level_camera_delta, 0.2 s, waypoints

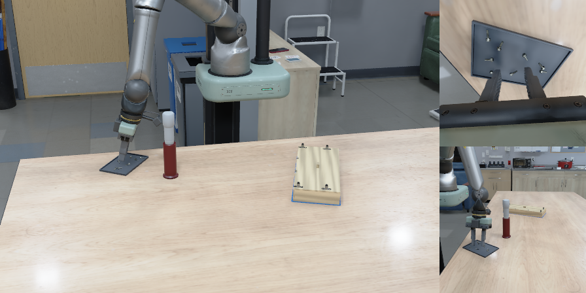R -312 740 1669, -25 97 0, -1 0 -100, 36. Base. Camera 771, 0 39 92, 100 0 0

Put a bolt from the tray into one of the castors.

R500499501501518504500
